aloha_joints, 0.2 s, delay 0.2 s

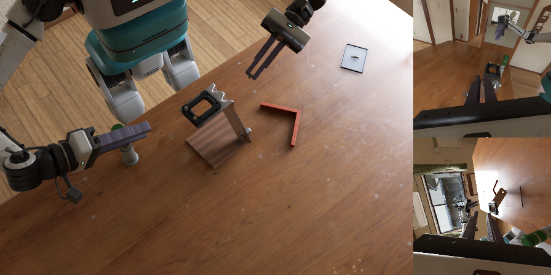R joints 46 63 -31 94 -42 80 -141, 447 -201 1076, 0 94 -33, -27 -32 -91, 25. L joints 36 77 -41 120 -47 44 -42, 421 142 1012, 23 -89 -38, -88 -36 30, 11. Torso joints 339. Base. Camera 868 -302 1828, -38 25 -89, 55 83 0
[0.630, 1.342, -0.709, 2.089, -0.819, 0.769, -0.741, 0.08, 0.800, 1.106, -0.536, 1.642, -0.741, 1.402, -2.456, 0.20, 0.339, 0.000, 0.000, 0.000]

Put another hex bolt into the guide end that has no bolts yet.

[0.587, 1.129, -0.795, 2.154, -0.957, 0.536, -0.947, 0.06, 0.800, 1.106, -0.537, 1.641, -0.742, 1.402, -2.456, 0.20, 0.339, 0.000, 0.000, 0.000]
